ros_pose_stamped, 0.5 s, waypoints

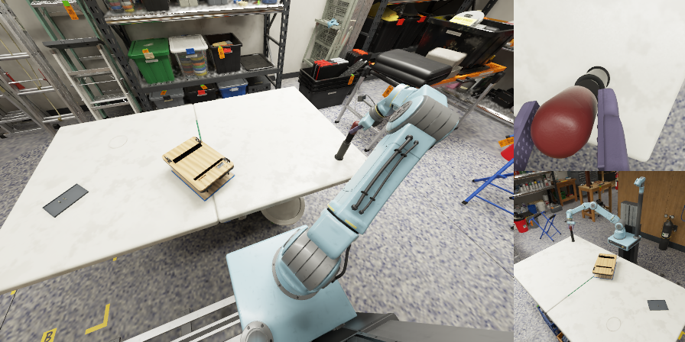R 482 -510 202, 42 21 -88, 49 -87 2, 46. Base. Camera 11 159 702, 59 -21 -78, -34 -94 0
pose: {position: {x: 0.4817, y: -0.5101, z: 0.2024}, orientation: {x: -0.938, y: -0.247, z: -0.238, w: 0.051}}
gripper: {position: 0.0458}
base: {forward: 0.0000, left: 0.0000, turn_left: 0.000}

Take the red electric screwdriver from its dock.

pose: {position: {x: 0.4803, y: -0.5076, z: 0.2022}, orientation: {x: -0.936, y: -0.252, z: -0.238, w: 0.058}}
gripper: {position: 0.0258}
base: {forward: 0.0001, left: -0.0007, turn_left: 0.000}
